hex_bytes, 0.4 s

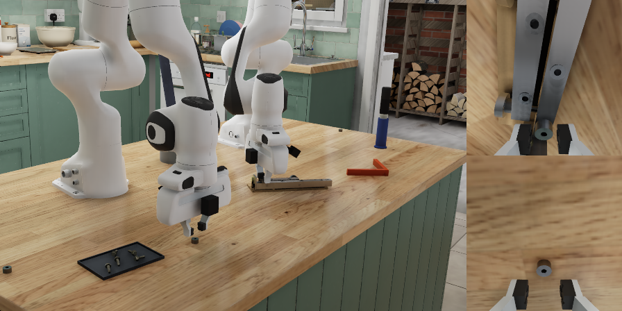R -66 499 1193, 0 100 0, 65 0 76, 30. L 103 492 1563, 0 100 0, 39 0 -92, 24. Camera 1295, 1 27 96, 100 -3 0

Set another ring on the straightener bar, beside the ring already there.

80B7F08EF800800800A047FF800800800800800B36
